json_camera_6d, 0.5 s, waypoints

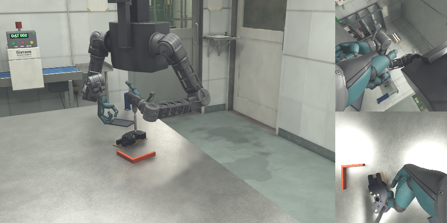R -266 40 1825, 83 55 0, -55 83 -1, 4, tips 18 33 107, 18 60 108, 6 43 74, -10 41 66. L -160 -116 1858, 11 -49 86, 99 12 -6, 0, tips 67 -94 80, 22 -34 69, 5 -30 59, -11 -29 56. Base. Camera 700, -1 -95 -30
{"right": {"position": [-0.266, 0.040, 1.825], "rotation": [0.009, -0.005, -1.000, -0.554, 0.833, -0.009], "gripper": 0.004, "thumb": [0.018, 0.033, 0.107], "index": [0.018, 0.060, 0.108], "middle": [0.006, 0.043, 0.074], "ring": [-0.010, 0.041, 0.066]}, "left": {"position": [-0.160, -0.116, 1.858], "rotation": [0.069, -0.863, -0.501, 0.991, 0.115, -0.062], "gripper": 0.000, "thumb": [0.067, -0.094, 0.080], "index": [0.022, -0.034, 0.069], "middle": [0.005, -0.030, 0.059], "ring": [-0.011, -0.029, 0.056]}, "base": [0.000, 0.000, 0.000]}

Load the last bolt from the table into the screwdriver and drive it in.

{"right": {"position": [-0.266, 0.040, 1.825], "rotation": [0.009, -0.005, -1.000, -0.554, 0.833, -0.009], "gripper": 0.004, "thumb": [0.018, 0.034, 0.107], "index": [0.018, 0.060, 0.108], "middle": [0.006, 0.044, 0.074], "ring": [-0.010, 0.040, 0.066]}, "left": {"position": [-0.160, -0.117, 1.858], "rotation": [0.068, -0.867, -0.494, 0.992, 0.113, -0.062], "gripper": 0.000, "thumb": [0.065, -0.095, 0.080], "index": [0.021, -0.035, 0.065], "middle": [0.005, -0.034, 0.057], "ring": [-0.011, -0.031, 0.052]}, "base": [0.000, 0.000, 0.000]}
